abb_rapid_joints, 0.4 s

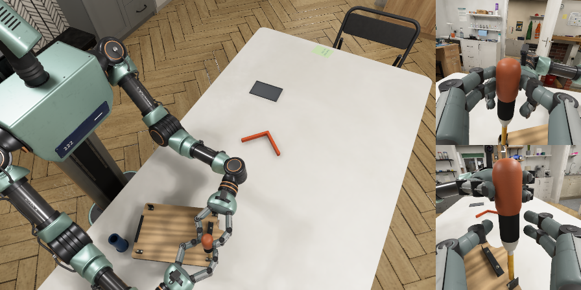R joints 39 10 55 96 -85 4, 654 -103 217, 19 98 -3, 98 -19 0, 43, tips 0 -31 145, 12 29 146, -12 30 146. L joints 41 -11 58 80 -75 12, 656 -88 266, 16 -99 1, -99 -16 4, 27, tips 0 22 144, 12 -22 146, -12 -23 146. Torso joints 671. Base. Camera 833 -250 1088, -32 46 -83, 86 51 -5
T_ROB_R: MoveAbsJ [39.0,10.3,54.8,95.9,-85.0,4.1], vmax, fine, tool0;
T_ROB_R: g_MoveTo 43.1;
T_ROB_R: Set_thumb [0.0,-30.7,145.3];
T_ROB_R: Set_index [11.5,29.4,146.1];
T_ROB_R: Set_middle [-11.5,29.6,146.4];
T_ROB_L: MoveAbsJ [41.5,-10.5,57.6,80.1,-75.4,11.5], vmax, fine, tool0;
T_ROB_L: g_MoveTo 27.3;
T_ROB_L: Set_thumb [0.0,21.9,144.3];
T_ROB_L: Set_index [11.5,-22.4,146.0];
T_ROB_L: Set_middle [-11.5,-22.7,146.2];
Set_torso [671.2];
Set_base [0.0,0.0,0.0];

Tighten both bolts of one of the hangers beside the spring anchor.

T_ROB_R: MoveAbsJ [37.8,11.3,56.2,96.7,-85.4,5.0], vmax, fine, tool0;
T_ROB_R: g_MoveTo 43.2;
T_ROB_R: Set_thumb [0.0,-31.4,145.2];
T_ROB_R: Set_index [11.5,28.9,146.0];
T_ROB_R: Set_middle [-11.5,29.2,146.4];
T_ROB_L: MoveAbsJ [40.2,-11.5,59.4,79.1,-75.2,12.0], vmax, fine, tool0;
T_ROB_L: g_MoveTo 12.8;
T_ROB_L: Set_thumb [0.0,-9.1,129.2];
T_ROB_L: Set_index [11.5,2.2,136.2];
T_ROB_L: Set_middle [-11.5,4.3,135.2];
